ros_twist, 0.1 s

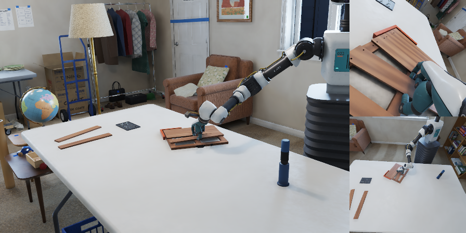R 226 -706 11, 4 -4 -100, -75 -66 0, 26, tips 16 19 107, 16 75 107, 7 45 63, -10 43 56, -22 42 51. Base. Camera 1903 -66 692, -87 -40 -29, -40 91 -4

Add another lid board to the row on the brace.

twist: {linear: {x: 0.000, y: 0.000, z: 0.000}, angular: {x: 0.00, y: 0.00, z: 0.00}}
gripper: {position: 0.028}
thumb: {thumb_x: 0.000, thumb_y: 0.000, thumb_z: 0.000}
index: {index_x: 0.000, index_y: 0.000, index_z: 0.000}
middle: {middle_x: 0.000, middle_y: 0.000, middle_z: 0.000}
ring: {ring_x: 0.000, ring_y: 0.000, ring_z: 0.000}
little: {little_x: 0.000, little_y: 0.000, little_z: 0.000}
cmd_vel: {linear: {x: 0.000, y: 0.000}, angular: {z: 0.00}}
